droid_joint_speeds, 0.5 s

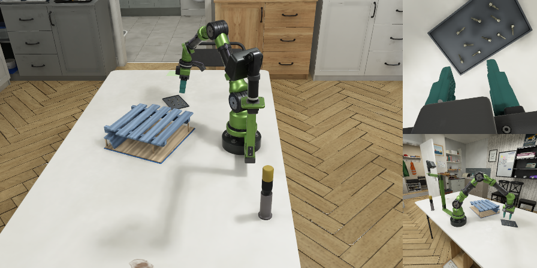R joints 56 33 1 92 -4 59 -84, 299 -377 92, 18 2 -98, 9 -100 0, 42. Camera 27 1501 971, 8 -85 -52, -100 -8 -3

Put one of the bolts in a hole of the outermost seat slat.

[0.26, 0.11, 0.01, 0.24, 0.97, -0.10, -1.33, 0.90]
